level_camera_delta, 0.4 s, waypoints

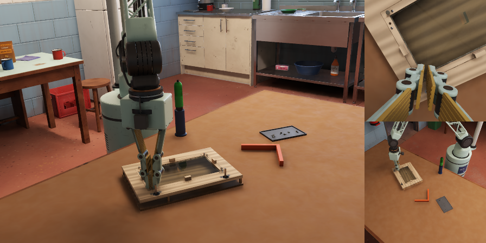R -110 517 940, -1 100 -4, 97 0 -24, 6. Base. Camera 574, -2 35 94, 100 5 0

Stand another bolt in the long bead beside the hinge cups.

R499501501500500500515 B500500500
